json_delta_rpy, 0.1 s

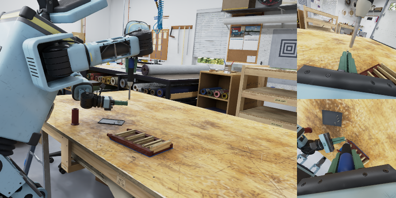R 536 -58 336, -1 0 -100, 87 -49 0, 32. L 522 -42 152, 87 -49 -6, -49 -87 2, 2. Base. Camera -310 -1119 447, 67 72 -19, 74 -67 6

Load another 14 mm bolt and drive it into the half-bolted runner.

{"right": {"grip": 0.00}, "left": {"grip": 0.03}}
